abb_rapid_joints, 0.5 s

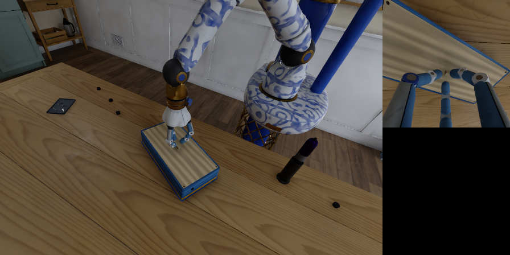R joints 43 44 11 100 -3 37 -96, 466 -251 95, 5 9 -100, 45 89 10, 20, tips 0 -18 145, 16 8 144, -17 8 144. Torso joints 564. Base. Camera 851 -33 577, -67 -30 -68, -48 87 9
MoveAbsJ [42.7,43.9,10.6,100.2,-3.0,37.0,-95.7], vmax, fine, tool0;
g_MoveTo 20.2;
Set_thumb [0.0,-18.1,144.6];
Set_index [16.0,7.7,144.2];
Set_middle [-16.6,7.9,144.4];
Set_torso [563.9];
Set_base [0.0,0.0,0.0];

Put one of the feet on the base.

MoveAbsJ [37.1,38.9,6.9,100.6,-6.3,40.9,-90.0], vmax, fine, tool0;
g_MoveTo 29.7;
Set_thumb [0.0,-22.4,146.0];
Set_index [19.9,11.1,146.1];
Set_middle [-19.2,11.6,146.8];
